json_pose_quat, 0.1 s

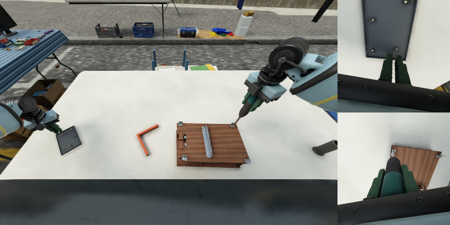R 485 -329 243, 0 -2 -100, -95 -31 0, 33. L 482 598 41, 0 -1 -100, -53 85 -1, 7. Base. Camera 155 0 611, 62 0 -78, 0 -100 0
{"right": {"position": [0.485, -0.329, 0.243], "rotation": [0.006, 0.811, -0.585, 0.006], "gripper": 0.033}, "left": {"position": [0.482, 0.598, 0.041], "rotation": [0.001, 0.278, -0.961, 0.006], "gripper": 0.007}, "base": [0.000, 0.000, 0.000]}

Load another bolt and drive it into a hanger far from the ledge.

{"right": {"position": [0.485, -0.333, 0.244], "gripper": 0.000}, "left": {"position": [0.481, 0.598, 0.041], "gripper": 0.009}}
